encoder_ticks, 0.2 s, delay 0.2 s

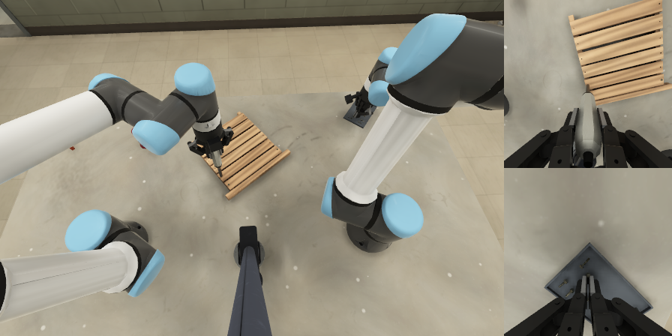R joints -25 18 122 139 90 59, 556 -502 28, 0 0 -100, 99 10 0, 2. L joints 36 -14 121 108 90 58, 282 92 217, 0 0 -100, 38 -93 0, 27. Camera -97 -3 844, 45 -2 -89, -5 -100 0
1767,2252,3433,3634,3072,2723,2,2458,1891,3429,3274,3070,2711,27

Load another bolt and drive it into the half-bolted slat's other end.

1767,2253,3434,3636,3072,2723,0,2461,1896,3427,3277,3070,2713,17
